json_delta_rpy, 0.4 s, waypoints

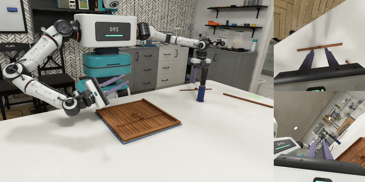R 375 -54 204, -5 95 31, 50 29 -81, 23. L 234 611 64, 0 -1 -100, 33 94 -1, 48. Base. Camera 1107 -431 457, -80 49 -35, 51 86 3

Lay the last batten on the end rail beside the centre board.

{"right": {"position": {"x": 0.0, "y": 0.0, "z": 0.1}, "rotation": {"roll": 0.1, "pitch": 0.0, "yaw": 0.0}}, "left": {"position": {"x": 0.1, "y": 1.3, "z": -2.0}, "rotation": {"roll": 0.4, "pitch": 0.3, "yaw": 0.0}}}
